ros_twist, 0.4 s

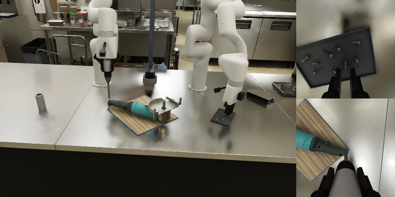R 395 -206 255, 18 0 -98, 0 -100 0, 37. L 411 445 49, 0 0 -100, -70 71 0, 15. Camera 1468 48 674, -88 -3 -48, -5 100 3

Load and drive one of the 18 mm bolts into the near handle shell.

right_twist: {linear: {x: 0.000, y: 0.000, z: -0.018}, angular: {x: 0.00, y: 0.00, z: 0.00}}
right_gripper: {position: 0.000}
left_twist: {linear: {x: 0.000, y: 0.000, z: 0.000}, angular: {x: 0.00, y: 0.00, z: 0.00}}
left_gripper: {position: 0.015}
